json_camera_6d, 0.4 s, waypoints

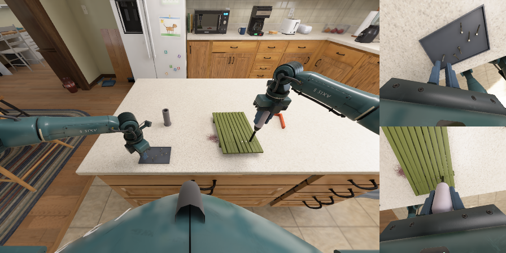R 312 -25 552, 0 70 72, 100 -2 2, 33. L -218 135 592, 0 71 70, 78 44 -45, 14. Base. Head 0 45. Camera 553, 0 -71 -71
{"right": {"position": [0.312, -0.025, 0.552], "rotation": [-0.033, -0.717, 0.696, 0.999, -0.024, 0.023], "gripper": 0.033}, "left": {"position": [-0.218, 0.135, 0.592], "rotation": [0.627, -0.550, 0.552, 0.779, 0.439, -0.448], "gripper": 0.014}, "base": [0.000, 0.000, 0.000], "head": [0.001, 0.784]}

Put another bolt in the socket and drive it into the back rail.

{"right": {"position": [0.312, -0.020, 0.557], "rotation": [-0.033, -0.717, 0.697, 0.999, -0.022, 0.025], "gripper": 0.000}, "left": {"position": [-0.217, 0.135, 0.594], "rotation": [0.627, -0.549, 0.553, 0.779, 0.438, -0.448], "gripper": 0.014}, "base": [0.000, 0.000, 0.000], "head": [-0.001, 0.784]}
